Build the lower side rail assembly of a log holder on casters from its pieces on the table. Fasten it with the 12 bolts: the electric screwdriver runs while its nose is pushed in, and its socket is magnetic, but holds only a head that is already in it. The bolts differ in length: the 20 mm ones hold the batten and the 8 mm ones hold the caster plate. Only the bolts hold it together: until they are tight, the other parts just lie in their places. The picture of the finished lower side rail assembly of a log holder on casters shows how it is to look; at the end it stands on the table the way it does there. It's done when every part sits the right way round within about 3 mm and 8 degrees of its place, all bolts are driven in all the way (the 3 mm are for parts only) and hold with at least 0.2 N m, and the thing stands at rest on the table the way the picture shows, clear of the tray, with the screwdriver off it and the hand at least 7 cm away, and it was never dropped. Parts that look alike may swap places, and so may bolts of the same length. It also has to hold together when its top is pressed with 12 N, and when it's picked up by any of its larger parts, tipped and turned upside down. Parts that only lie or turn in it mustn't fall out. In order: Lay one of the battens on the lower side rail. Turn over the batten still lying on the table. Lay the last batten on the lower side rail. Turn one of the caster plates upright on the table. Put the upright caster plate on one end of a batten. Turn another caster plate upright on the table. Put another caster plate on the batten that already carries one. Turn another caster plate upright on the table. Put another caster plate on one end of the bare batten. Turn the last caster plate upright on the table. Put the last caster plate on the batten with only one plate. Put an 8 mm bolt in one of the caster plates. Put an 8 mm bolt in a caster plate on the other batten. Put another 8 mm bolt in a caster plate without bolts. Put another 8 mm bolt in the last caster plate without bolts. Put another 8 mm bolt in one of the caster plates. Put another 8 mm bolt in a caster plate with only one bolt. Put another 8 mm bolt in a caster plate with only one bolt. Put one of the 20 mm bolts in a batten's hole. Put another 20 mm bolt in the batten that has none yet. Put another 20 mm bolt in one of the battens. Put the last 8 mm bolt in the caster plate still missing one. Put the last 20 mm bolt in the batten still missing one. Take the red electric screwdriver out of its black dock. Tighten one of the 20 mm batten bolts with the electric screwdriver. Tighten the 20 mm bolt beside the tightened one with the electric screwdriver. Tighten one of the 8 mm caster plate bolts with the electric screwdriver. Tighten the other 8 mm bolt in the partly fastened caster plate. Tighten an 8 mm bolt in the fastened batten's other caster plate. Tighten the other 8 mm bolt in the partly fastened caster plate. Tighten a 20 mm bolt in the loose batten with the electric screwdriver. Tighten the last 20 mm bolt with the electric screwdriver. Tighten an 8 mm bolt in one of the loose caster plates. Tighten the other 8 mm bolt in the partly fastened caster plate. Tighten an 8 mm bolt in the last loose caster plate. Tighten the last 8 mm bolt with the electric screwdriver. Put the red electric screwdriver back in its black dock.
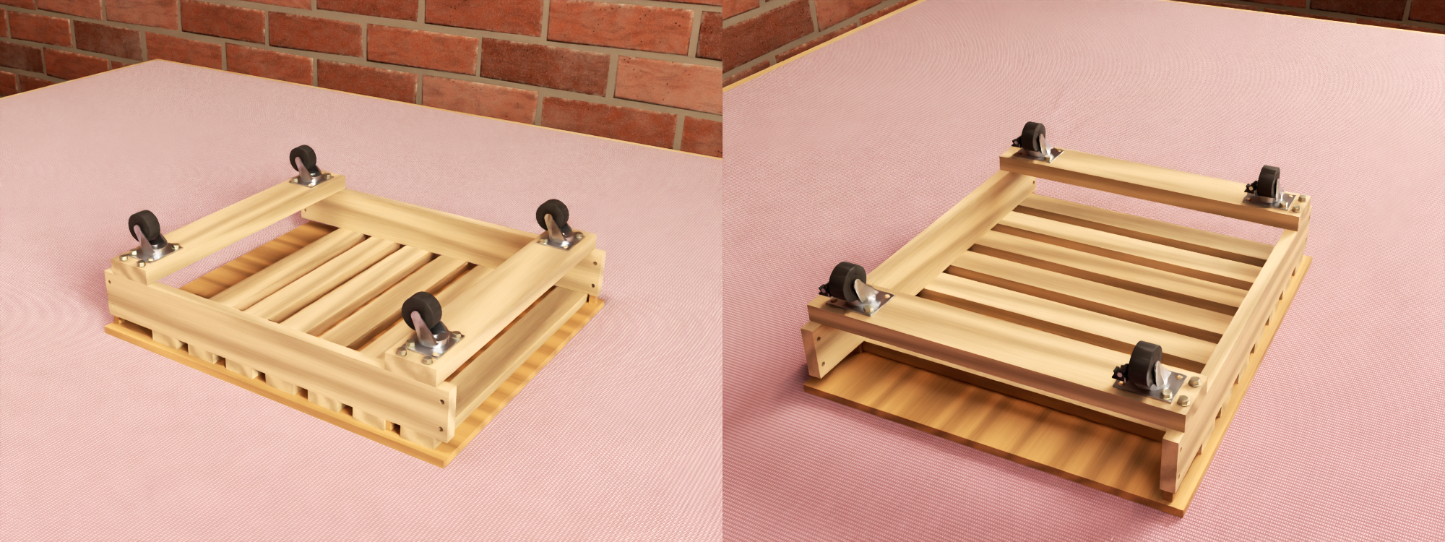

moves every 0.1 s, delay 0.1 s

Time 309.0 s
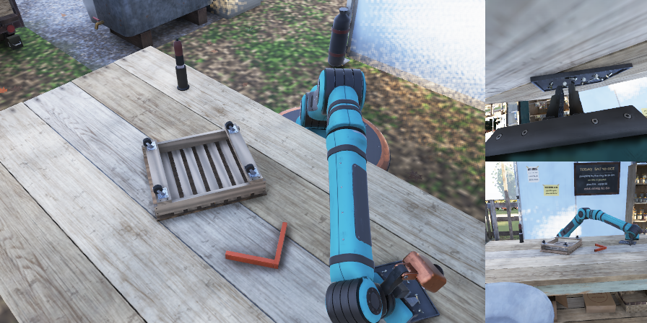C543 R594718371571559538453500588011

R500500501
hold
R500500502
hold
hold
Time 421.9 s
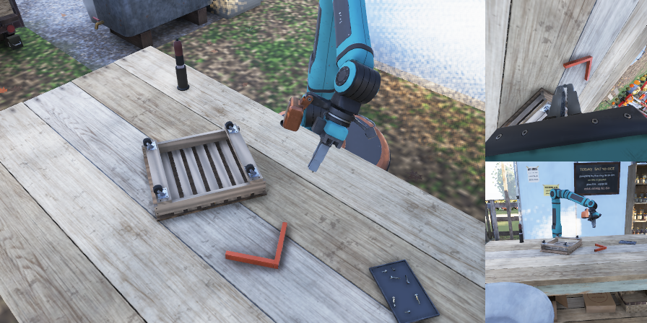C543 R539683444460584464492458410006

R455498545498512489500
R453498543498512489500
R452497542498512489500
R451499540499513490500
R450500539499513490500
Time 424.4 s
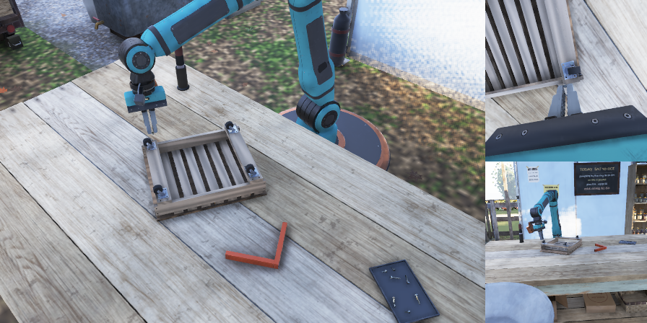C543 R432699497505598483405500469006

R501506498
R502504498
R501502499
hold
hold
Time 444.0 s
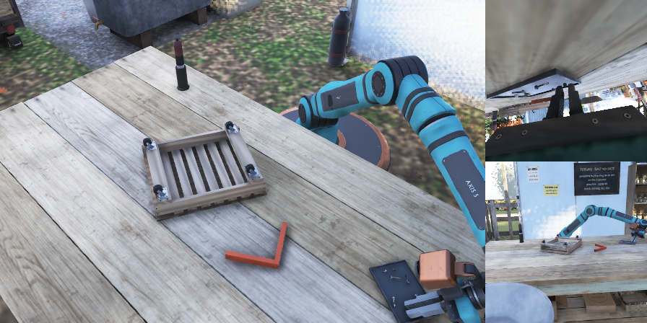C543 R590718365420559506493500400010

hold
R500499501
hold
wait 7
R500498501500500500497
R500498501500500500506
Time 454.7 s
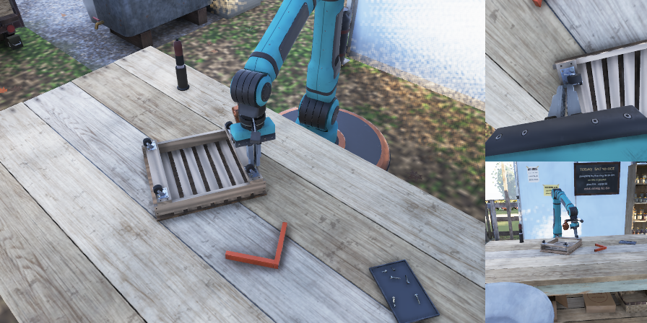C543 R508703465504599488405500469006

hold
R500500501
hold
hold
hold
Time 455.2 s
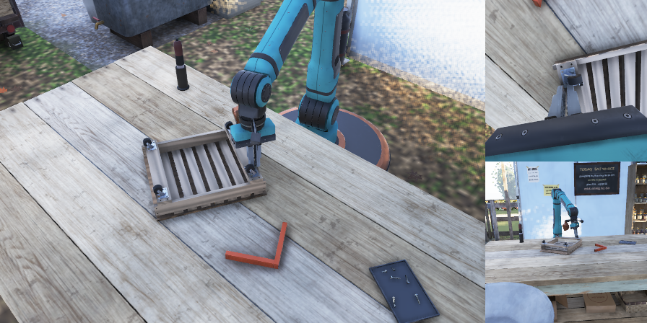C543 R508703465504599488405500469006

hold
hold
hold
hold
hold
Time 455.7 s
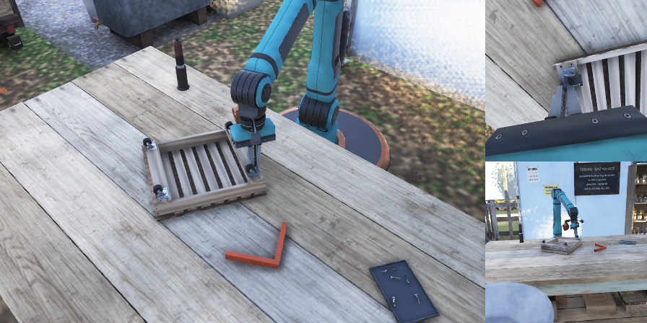C543 R508703465504599488405500469006

hold
hold
hold
hold
R500500501
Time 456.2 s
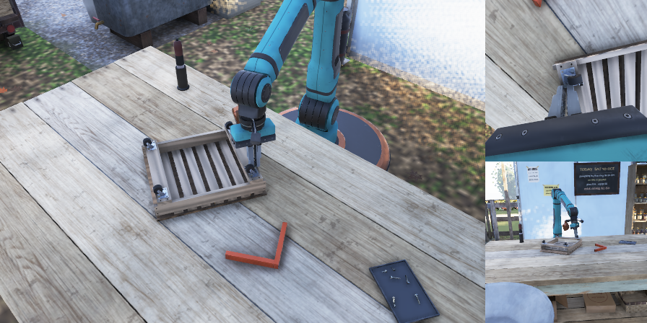C543 R508703465504599488405500469006

hold
R500501501
R500501501
R500502501
R500501501
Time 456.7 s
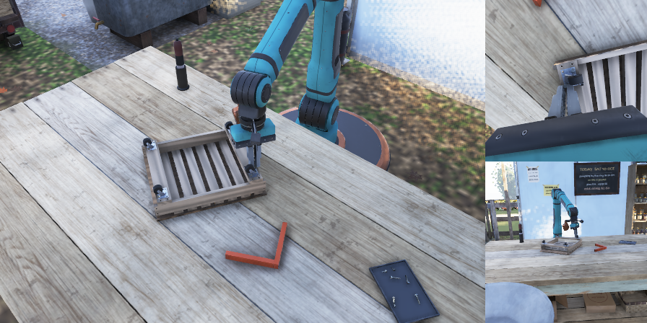C543 R508704465504599488405500469006

hold
hold
hold
hold
hold
hold
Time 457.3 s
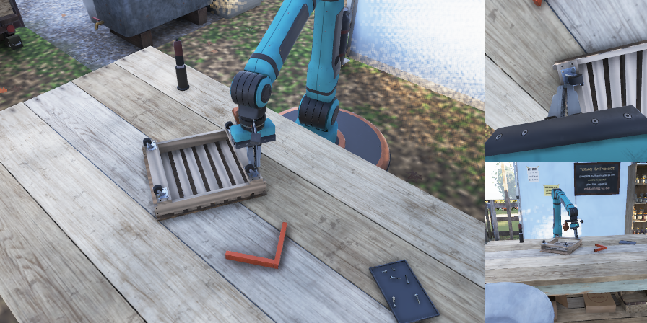C543 R508704465504599488405500469006

hold
hold
hold
hold
hold
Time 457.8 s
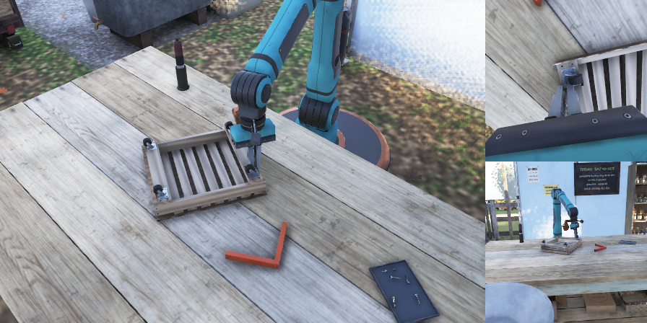C543 R508704465504599488405500469006

hold
hold
hold
hold
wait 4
R499499500
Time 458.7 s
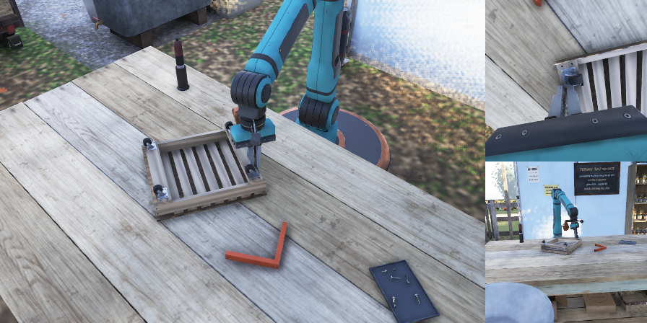C543 R508704465504599488405500469006

hold
hold
hold
R500500501
R500501501
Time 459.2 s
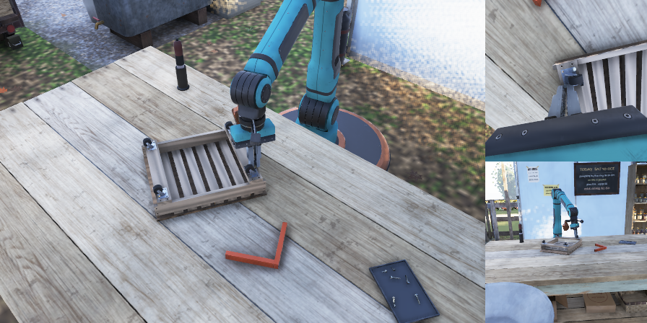C543 R508704465504599488405500469006

hold
R499500501
hold
R499501501
hold
hold
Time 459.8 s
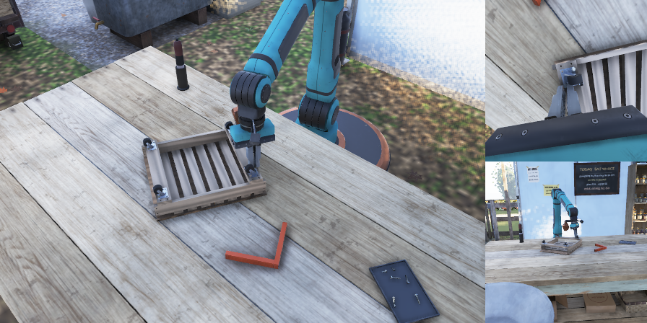C543 R508704465504599488405500470006

hold
hold
hold
hold
hold
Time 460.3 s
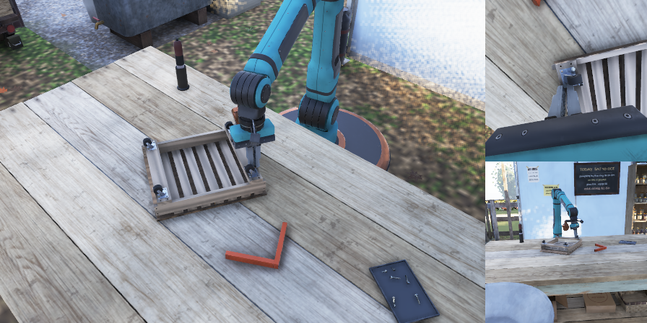C543 R508704465504599488405500470006

hold
hold
hold
hold
hold
hold
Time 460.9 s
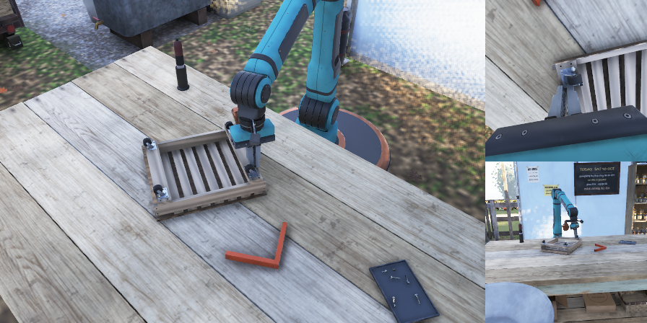C543 R508704465504599488405500470006

R501499501
hold
R501499500
hold
R501500500
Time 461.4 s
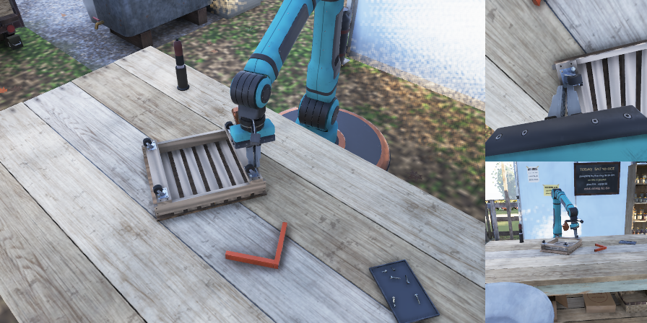C543 R508704465504599488405500470006

R501500501
R501501501
hold
hold
hold
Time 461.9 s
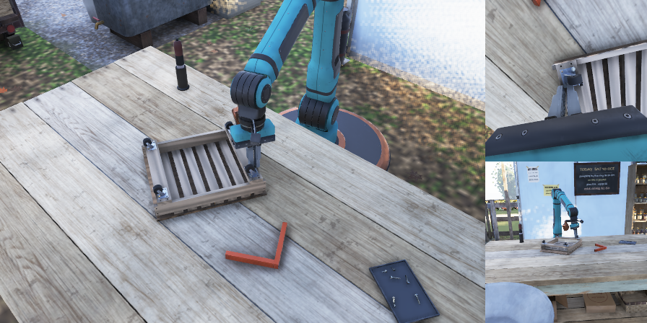C543 R508704465503599488405500470006

hold
hold
hold
hold
hold
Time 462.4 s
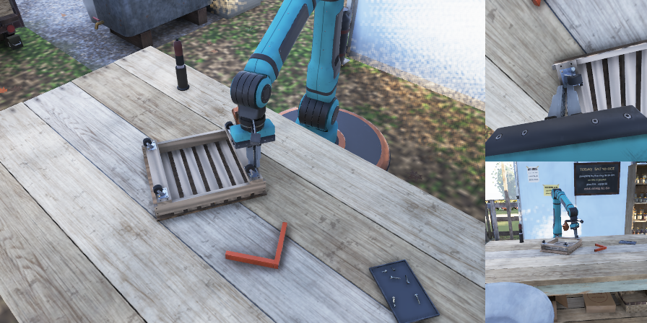C543 R508704465503599488405500470006

hold
hold
hold
hold
hold
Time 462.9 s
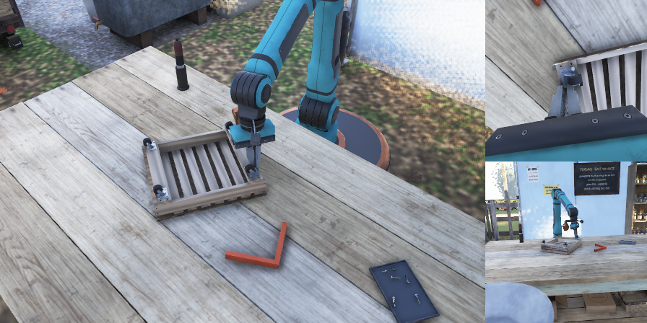C543 R508704465503599488405500470006

hold
hold
hold
hold
hold
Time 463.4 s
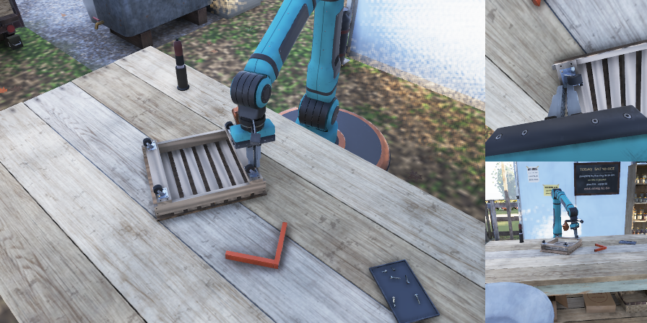C543 R508704465503599488405500470006

R501500501
R501499501
hold
R501500501
hold
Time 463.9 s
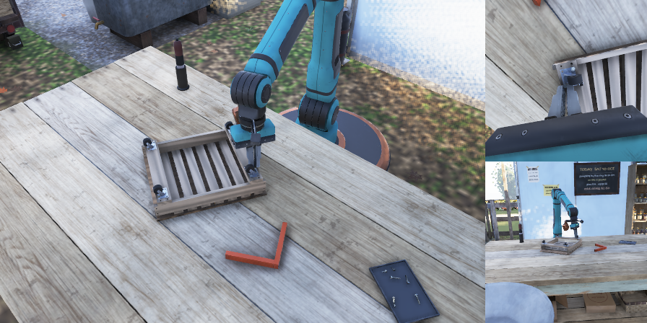C543 R508704465503599488405500470006

hold
R500501502
hold
hold
R500500501
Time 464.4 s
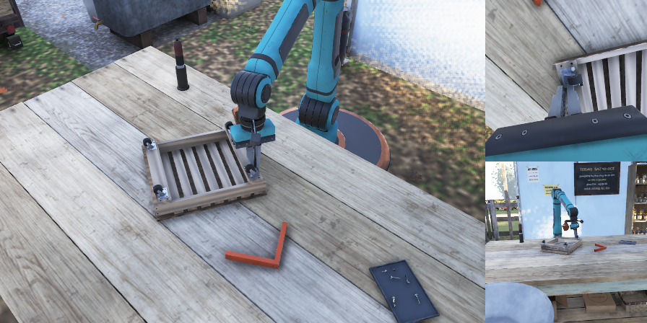C543 R508704465504599488405500470006

hold
hold
R501501501
hold
hold
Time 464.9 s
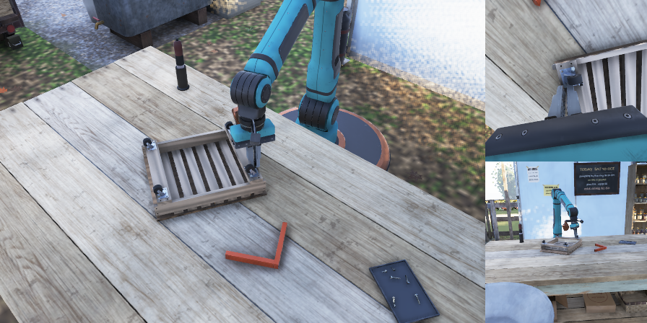C543 R508704465503599488405500470006

hold
hold
hold
hold
hold
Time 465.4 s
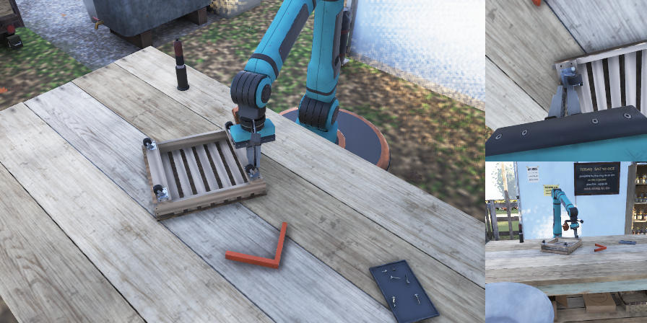C543 R508704465503599488405500470006

hold
hold
hold
hold
hold
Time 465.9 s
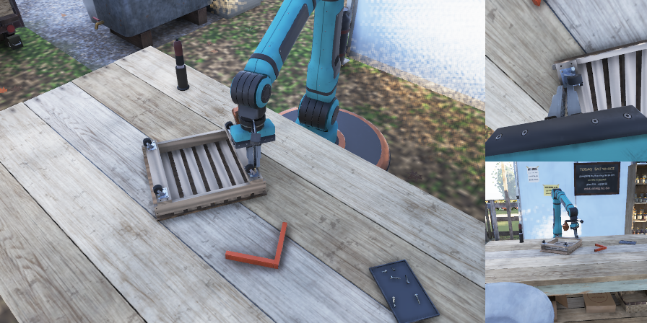C543 R508704465503599488405500470006

R500500501
R500499500
hold
hold
R501500501
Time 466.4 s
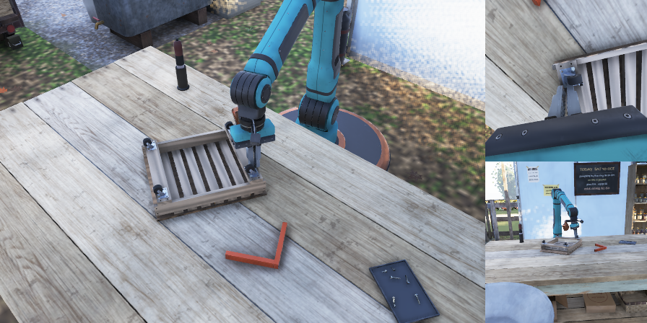C543 R508704465504599488405500470006

R501501501
R500502502
hold
R500501502
hold
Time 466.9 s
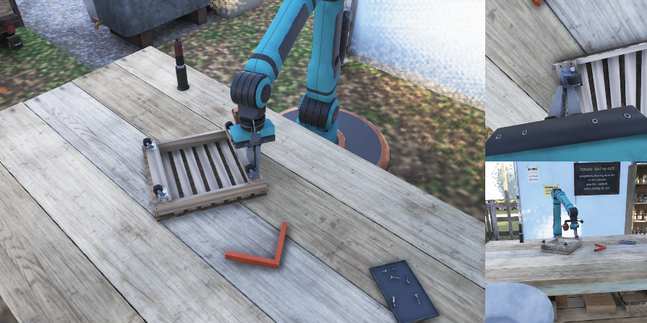C543 R508704465504599488405500470006

R500501501
hold
R500500501
hold
hold
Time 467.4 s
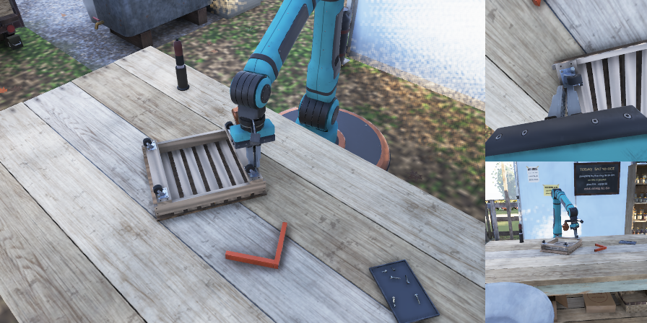C543 R508704465504599488405500470006

hold
hold
hold
hold
hold
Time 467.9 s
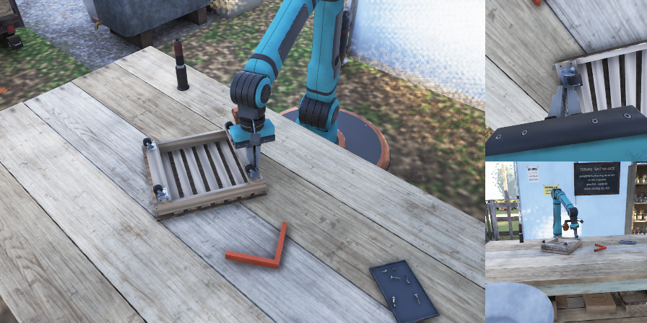C543 R508704465504599488405500470006

hold
hold
hold
hold
R501500501
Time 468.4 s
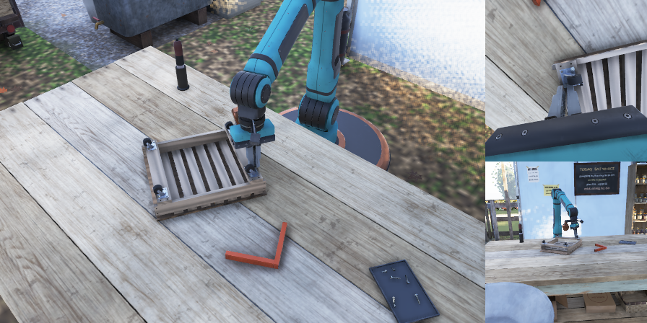C543 R508704465504599488405500470006

hold
R501499500
hold
R501500500
hold
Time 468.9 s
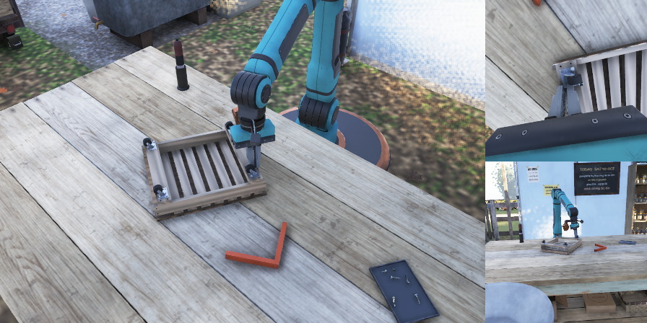C543 R508704465504599488405500470006

R501501501
hold
hold
hold
hold
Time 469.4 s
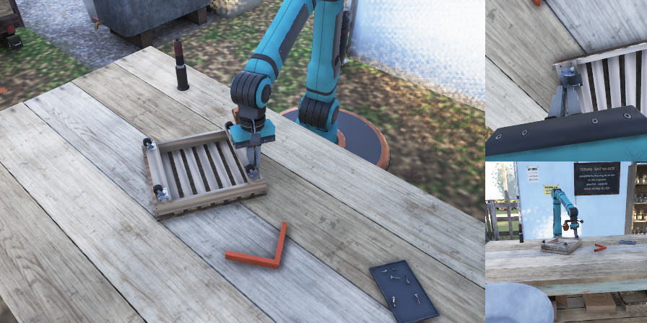C543 R508704465503599488405500470006

hold
hold
hold
hold
hold
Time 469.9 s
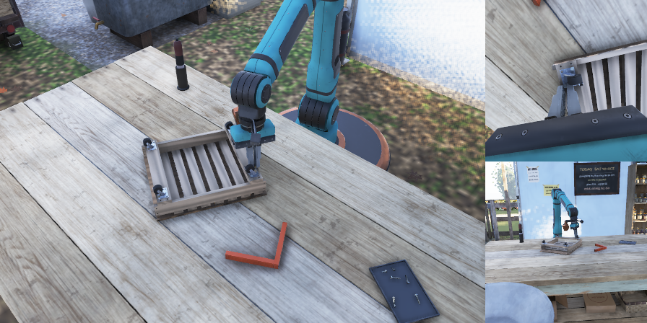C543 R508704465503599488405500470006

hold
hold
hold
hold
hold
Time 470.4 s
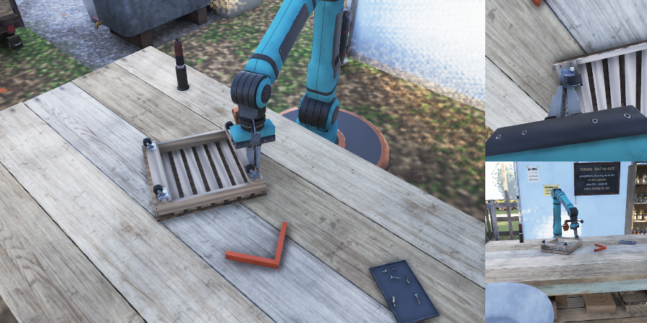C543 R508704465503599488405500470006

hold
hold
hold
hold
R501500500
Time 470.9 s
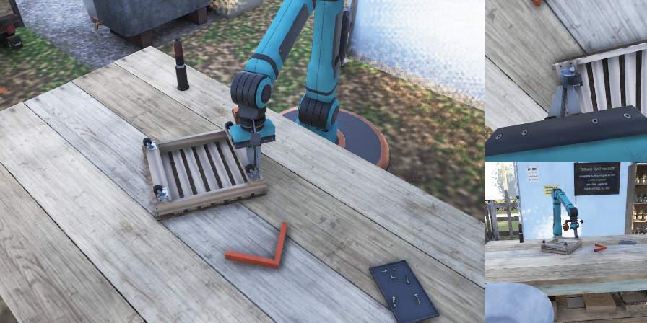C543 R508704465503599488405500470006

hold
hold
hold
hold
R501501500
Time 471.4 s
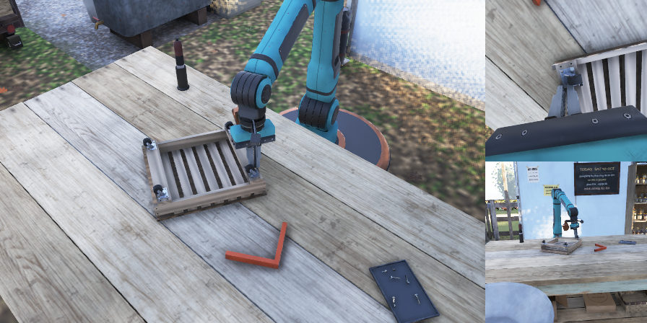C543 R508704465503599488405500470006

hold
hold
hold
hold
hold
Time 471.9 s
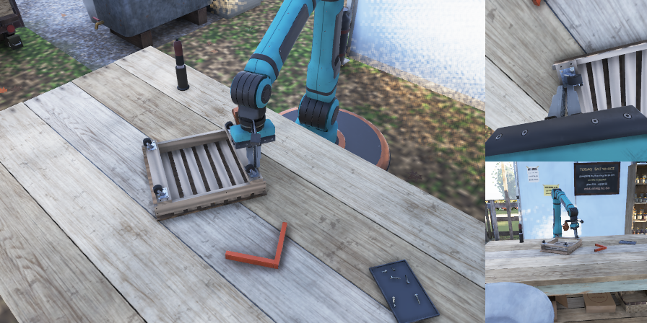C543 R508704465503599488405500470006

hold
hold
hold
hold
hold
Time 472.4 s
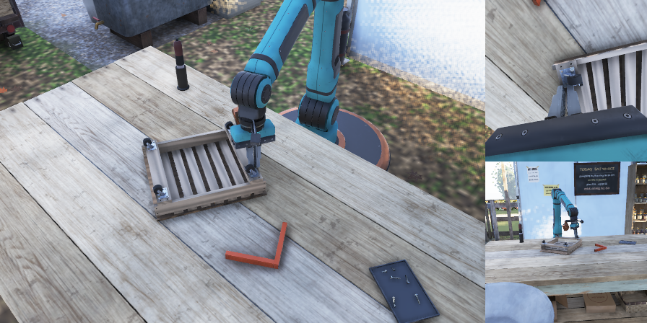C543 R508704465503599488405500470006

hold
hold
hold
hold
hold
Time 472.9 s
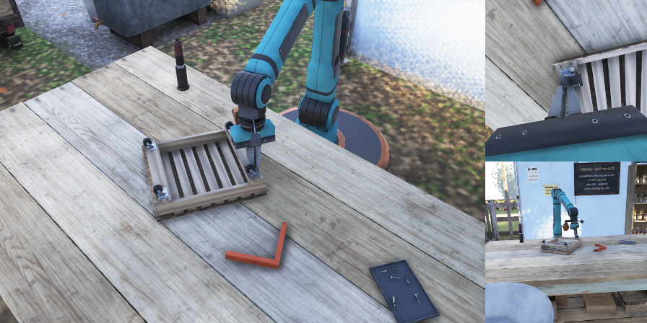C543 R508704465503599488405500470006

hold
hold
hold
hold
hold
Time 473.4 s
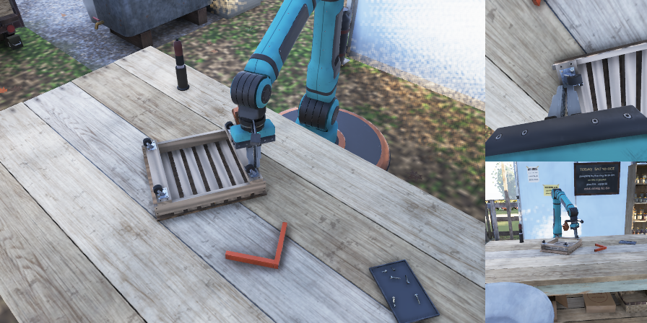C543 R508704465503599488405500470006

R502500500
hold
hold
R502501501
hold
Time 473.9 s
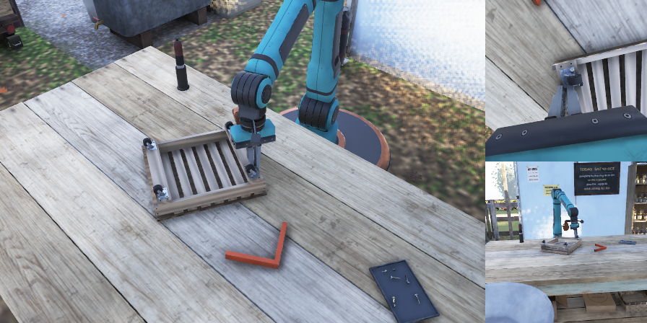C543 R508704465503599488405500470006

hold
R501501501
hold
hold
hold
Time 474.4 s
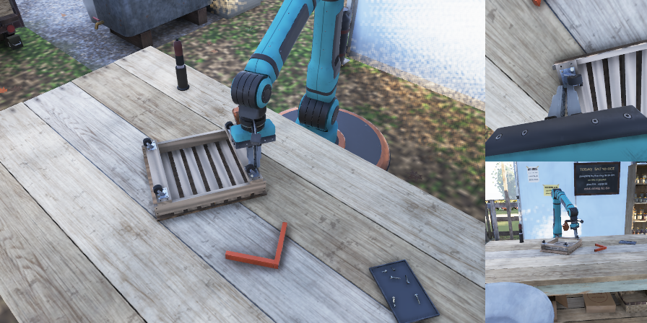C543 R508704465503599488405499470006

hold
hold
hold
hold
hold
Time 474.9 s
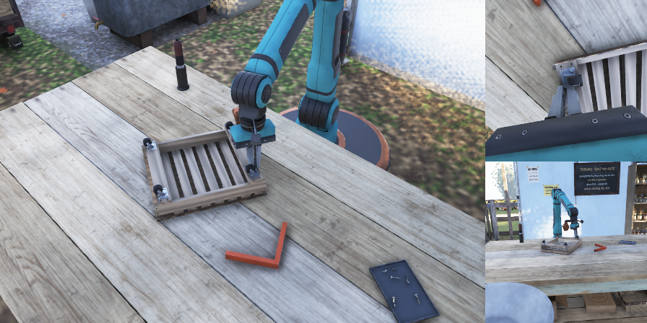C543 R508704465503599488405499470006

hold
hold
hold
hold
hold
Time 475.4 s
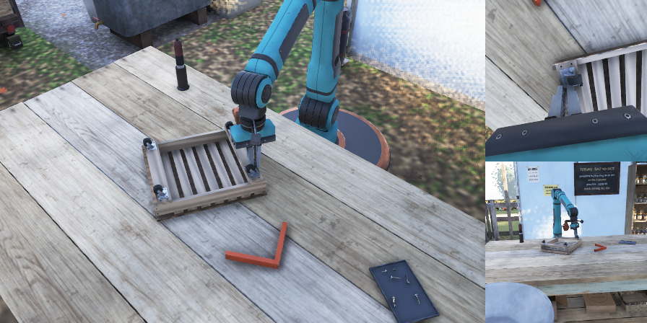C543 R508704465503599488405500470006

hold
hold
R501500501
hold
R502499501
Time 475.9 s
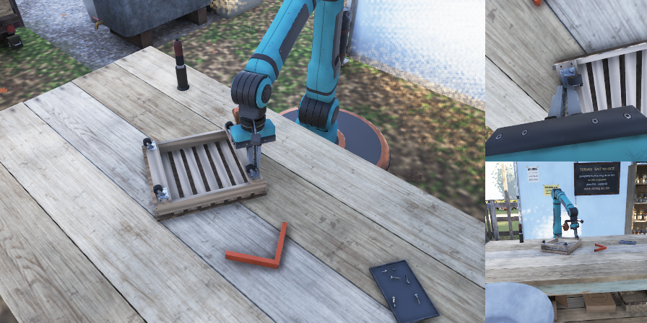C543 R508704465503599488405500470006

hold
R502500501
hold
hold
R501501501
